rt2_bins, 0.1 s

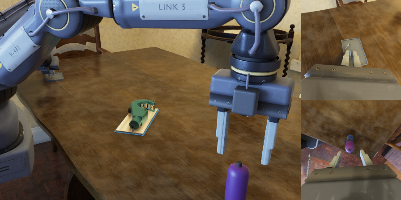R 362 -707 240, 0 -1 -100, 50 -86 0, 58. L 417 516 34, 36 66 -66, 88 -48 0, 10. Base. Camera -16 -1023 511, 50 78 -37, 84 -54 1

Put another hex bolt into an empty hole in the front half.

0 128 128 128 128 128 128 121 128 128 126 128 127 129 209 128 128 128
